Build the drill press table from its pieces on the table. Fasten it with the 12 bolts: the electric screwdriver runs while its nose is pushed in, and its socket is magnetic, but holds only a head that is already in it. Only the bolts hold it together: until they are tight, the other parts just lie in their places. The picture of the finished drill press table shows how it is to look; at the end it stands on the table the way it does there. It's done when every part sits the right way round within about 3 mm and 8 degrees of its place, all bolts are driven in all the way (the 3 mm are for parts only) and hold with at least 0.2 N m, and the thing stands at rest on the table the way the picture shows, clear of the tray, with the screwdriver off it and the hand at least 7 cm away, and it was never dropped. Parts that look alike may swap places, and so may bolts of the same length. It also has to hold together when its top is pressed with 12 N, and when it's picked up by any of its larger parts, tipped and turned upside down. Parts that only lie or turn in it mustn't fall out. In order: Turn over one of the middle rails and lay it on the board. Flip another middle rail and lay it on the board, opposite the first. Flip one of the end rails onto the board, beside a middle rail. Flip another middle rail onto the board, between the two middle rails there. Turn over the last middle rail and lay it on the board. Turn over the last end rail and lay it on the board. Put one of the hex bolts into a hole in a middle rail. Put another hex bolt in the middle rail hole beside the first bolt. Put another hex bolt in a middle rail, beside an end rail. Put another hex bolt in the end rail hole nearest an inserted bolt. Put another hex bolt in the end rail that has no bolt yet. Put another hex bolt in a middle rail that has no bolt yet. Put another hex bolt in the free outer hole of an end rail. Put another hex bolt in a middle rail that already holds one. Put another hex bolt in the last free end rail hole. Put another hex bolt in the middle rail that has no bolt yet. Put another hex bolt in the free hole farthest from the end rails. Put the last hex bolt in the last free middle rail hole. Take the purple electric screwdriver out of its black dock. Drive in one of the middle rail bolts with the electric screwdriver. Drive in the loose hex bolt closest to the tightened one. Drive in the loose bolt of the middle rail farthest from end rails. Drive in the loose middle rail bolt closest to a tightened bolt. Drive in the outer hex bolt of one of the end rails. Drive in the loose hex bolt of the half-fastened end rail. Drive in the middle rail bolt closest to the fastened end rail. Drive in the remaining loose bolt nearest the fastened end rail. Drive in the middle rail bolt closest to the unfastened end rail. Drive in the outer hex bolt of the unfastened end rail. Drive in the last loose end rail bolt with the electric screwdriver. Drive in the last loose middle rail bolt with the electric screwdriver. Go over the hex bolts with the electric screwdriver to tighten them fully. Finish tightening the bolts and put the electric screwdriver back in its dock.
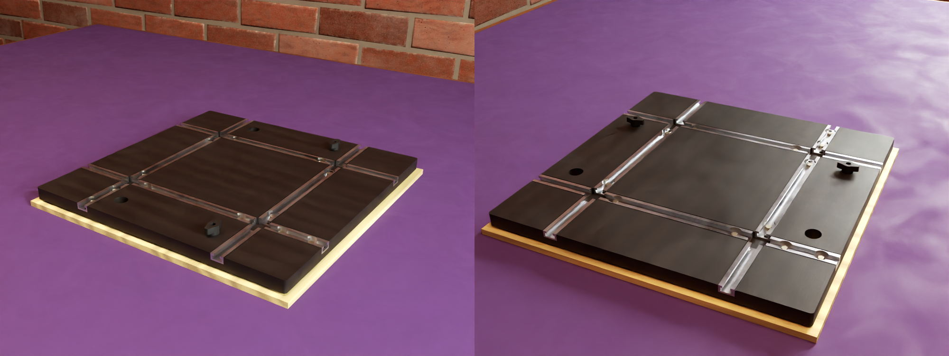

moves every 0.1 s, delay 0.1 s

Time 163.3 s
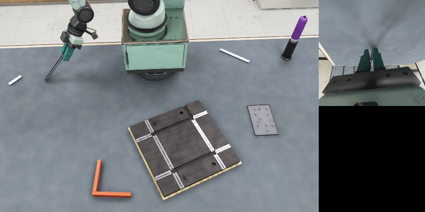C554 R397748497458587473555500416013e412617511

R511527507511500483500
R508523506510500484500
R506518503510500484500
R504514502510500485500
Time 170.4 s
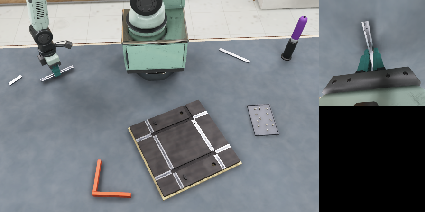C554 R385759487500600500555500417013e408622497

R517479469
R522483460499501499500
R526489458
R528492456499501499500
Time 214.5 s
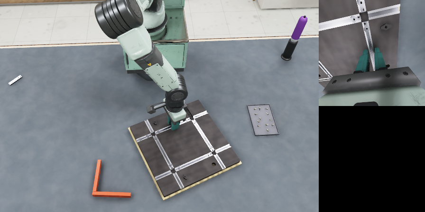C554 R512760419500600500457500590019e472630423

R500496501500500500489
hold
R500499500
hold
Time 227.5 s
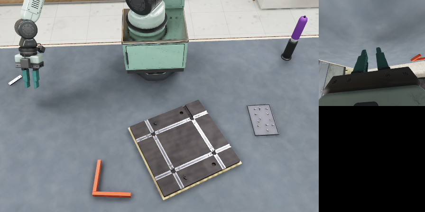C554 R365749462493582443599500487026e407650547

R469502529495517501500
R471503528495517501500
R471505527496518502500
R473506526496518502500
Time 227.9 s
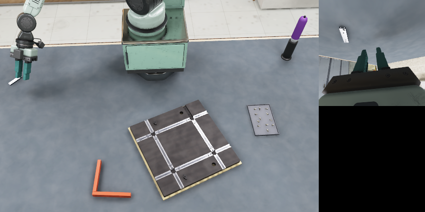C554 R351750475476577441592500462026e410654554

R476508523496517503500
R480510521496517503500
R486511515496514502500
R490512511497512502500
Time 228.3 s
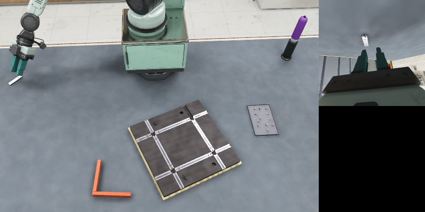C554 R343754483460573444582500442026e411656556

R494511505499508502500
R497510501
R499507501
R500503500
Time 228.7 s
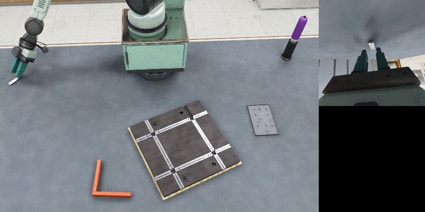C554 R341759485454571447576501435026e410659555

hold
hold
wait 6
R500502499
R500504499
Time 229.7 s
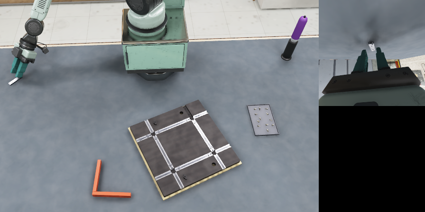C554 R341759485454571447576501435026e410659555

R501506499
R501507500
R500506500
R500505500
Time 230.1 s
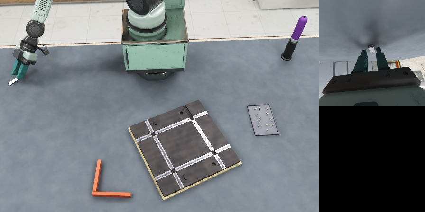C554 R341762484454571447576501435026e409661554

hold
R500502500
R500501500500500500497
hold
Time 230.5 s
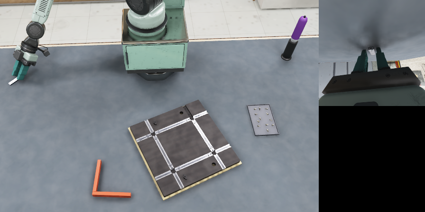C554 R341763484454571447576501435026e409662554

hold
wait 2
R500500500500500500497
R500500500500500500497
R500500500500500500497
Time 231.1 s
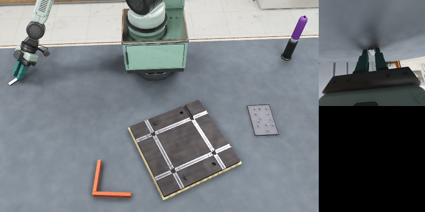C554 R341763484454571447576501435020e409662554

R500500500500500500497
R500500500500500500497
R500500500500500500497
R500500500500500500497
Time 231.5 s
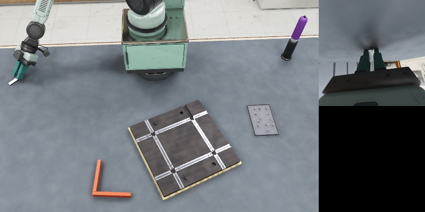C554 R341763484454571447576501435015e409662554

R500500500500501500497
R500500500500501500497
hold
hold
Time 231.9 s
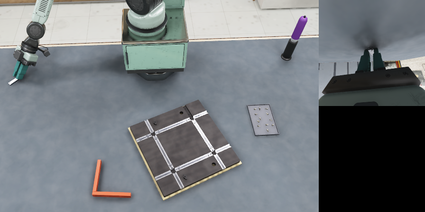C554 R341763484454571447576501434013e409661554

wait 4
R500499501
R500497501501500499500
R499494500503499497500
R499489499505499495500
R500484499508500493500
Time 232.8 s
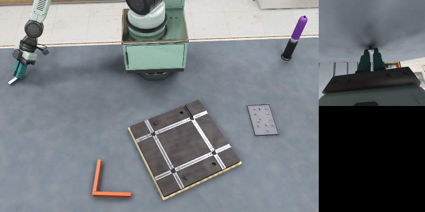C554 R341760484457575450576500435013e408656550

R501482499511500491500
R502483500512500489500
R504484499513500488500
R507486499514500488500
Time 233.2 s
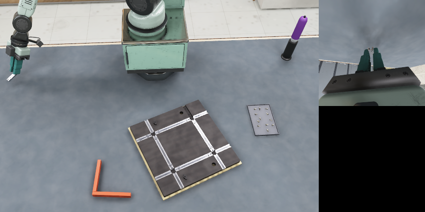C554 R342752484470588464576500435013e405639534

R510488499514500488500
R511488499514500488500
R512490500514500488500
R514491500514500488500
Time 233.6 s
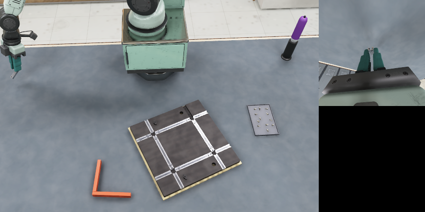C554 R347747484487598484576500435013e404630517

R516492500514500488500
R517493501514500488500
R517495502514500489500
R517496501514500488500
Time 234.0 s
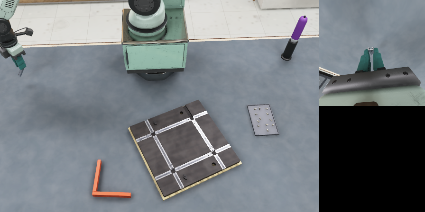C554 R354744484504600505576500435013e405628505

R517497500514500488500
R517498501514500488500
R517499501514500488500
R516501501514500488500
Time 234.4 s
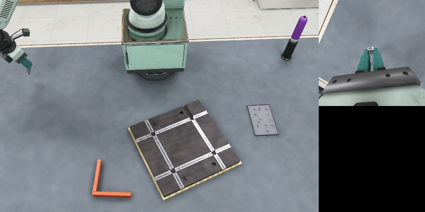C554 R362743485522594525576500435013e403632494

R515503500514500488500
R514505501514500488500
R513506501514500488500
R511508501514500488500
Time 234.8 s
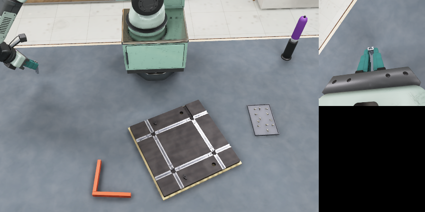C554 R368745485538581544576500435013e401642484

R509510501514500488500
R507513501514500488500
R505516501513500488500
R502519500512499489500
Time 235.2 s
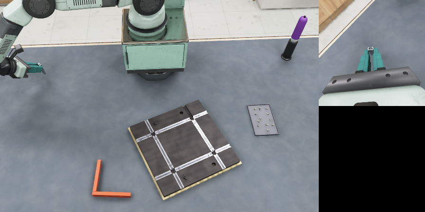C554 R371750485552562559576500434013e399663476

R496519495508499494500
R492516491501500499500
R491513490494500505500
R491512491489500510500
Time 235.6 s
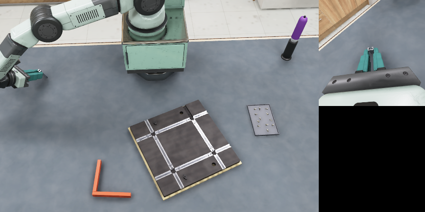C554 R368757482553559561576500435013e400678473

R492510492486500512500
R493509493485500513500
R495508494485500513500
R496507495485500513500e497463520
